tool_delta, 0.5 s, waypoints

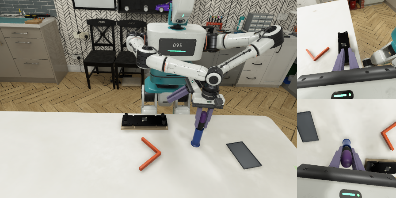R 272 580 612, 0 100 -1, -100 0 6, 31. L 136 552 775, -79 62 -3, -3 0 100, 14. Base. Camera 718, 2 58 81, 100 -4 0

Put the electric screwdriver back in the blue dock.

R498500499500500500529 L500500500500500500500 B500500500
